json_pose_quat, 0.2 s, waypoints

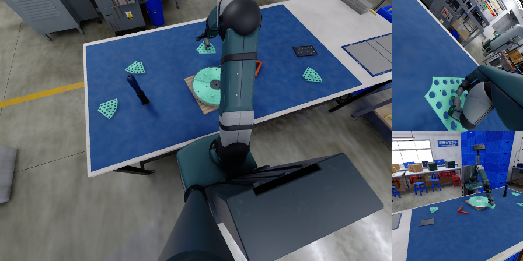R 718 -165 93, 0 -9 -100, 99 -14 1, 0, tips 18 36 106, 19 55 107, 6 45 63. Base. Camera -7 155 676, 34 -12 -93, -33 -95 0
{"arm": {"position": [0.718, -0.165, 0.093], "rotation": [0.034, 0.753, 0.656, -0.033], "gripper": 0.000, "thumb": [0.018, 0.036, 0.106], "index": [0.019, 0.055, 0.107], "middle": [0.006, 0.045, 0.063]}, "base": [0.000, 0.000, 0.000]}

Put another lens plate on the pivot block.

{"arm": {"position": [0.665, -0.191, 0.100], "rotation": [0.033, 0.767, 0.640, -0.041], "thumb": [0.019, 0.041, 0.104], "index": [0.020, 0.050, 0.104]}}
